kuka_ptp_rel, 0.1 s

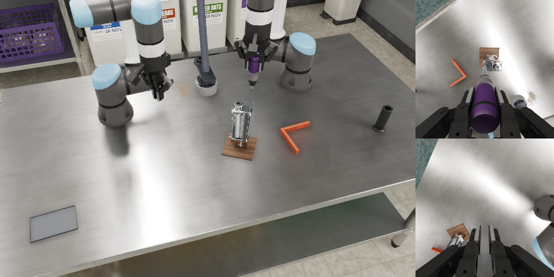R joints 4 -21 108 87 90 59, 390 -262 341, -1 0 -100, -82 -57 1, 12. L joints 32 -1 84 83 90 2, 398 50 393, 0 0 -100, -50 -87 0, 32. Camera 1279 -348 1043, -67 19 -72, 27 96 -1

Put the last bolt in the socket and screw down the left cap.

L: PTP_REL {A1 0.06, A2 0.01, A3 0.27, A4 0.28, A5 0.00, A6 0.06}
L: GRIP(21.7)
